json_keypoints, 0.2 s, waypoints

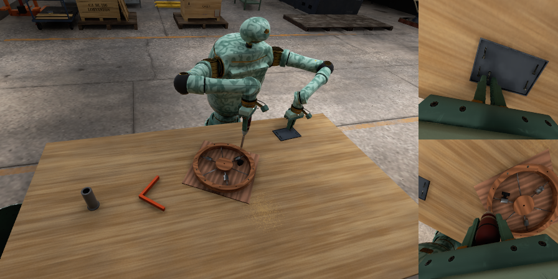R 490 -243 957, 8 5 -100, 50 -87 -1, 35. L 453 158 787, 0 0 -100, -9 -100 0, 10. Base. Camera 1128 -873 1631, -62 41 -66, 50 86 6
{"right": {"points": [480.4, -249.6, 1076.2, 476.6, -219.4, 957.0, 503.9, -266.7, 956.7]}, "left": {"points": [453.5, 158.0, 906.7, 452.0, 142.7, 786.7, 454.7, 172.7, 786.6]}, "base": [0.0, 0.0, 0.000]}

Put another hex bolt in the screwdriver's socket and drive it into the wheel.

{"right": {"points": [480.2, -249.8, 1077.5, 478.9, -223.8, 958.2, 501.3, -262.5, 957.9]}, "left": {"points": [453.4, 158.0, 906.8, 451.9, 142.7, 786.8, 454.6, 172.7, 786.7]}}
